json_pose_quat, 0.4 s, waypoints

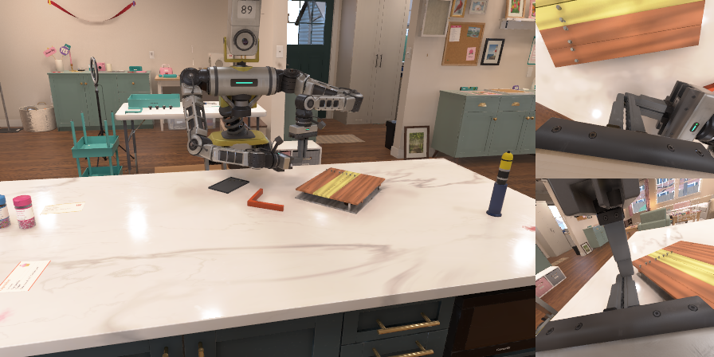R 356 180 98, -37 92 -15, 93 37 0, 2. L 359 193 121, 0 0 -100, 38 -93 0, 6. Base. Camera 1789 -300 559, -91 22 -34, 23 97 2
{"right": {"position": [0.356, 0.180, 0.098], "rotation": [0.540, -0.426, -0.628, -0.363], "gripper": 0.002}, "left": {"position": [0.359, 0.193, 0.121], "rotation": [0.002, 0.982, 0.191, 0.001], "gripper": 0.006}, "base": [0.000, 0.000, 0.000]}

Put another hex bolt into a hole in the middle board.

{"right": {"position": [0.356, 0.181, 0.099], "rotation": [0.541, -0.426, -0.628, -0.364], "gripper": 0.017}, "left": {"position": [0.359, 0.192, 0.120], "gripper": 0.000}}
